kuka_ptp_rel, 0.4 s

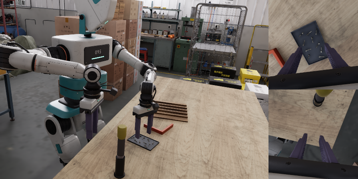R joints 119 64 -122 110 -80 81 22, 420 -331 177, 0 0 -100, 34 -94 0, 38. L joints 70 4 -80 70 68 -91 47, 491 -18 54, 1 1 -100, -30 -95 -1, 71. Torso joints 352. Base. Camera 982 -924 678, -50 80 -35, 83 55 7

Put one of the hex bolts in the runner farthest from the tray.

L: PTP_REL {A1 1.27, A2 -1.08, A3 -0.73, A4 -0.19, A5 1.14, A6 -0.01, A7 -15.16}
L: GRIP(13.8)
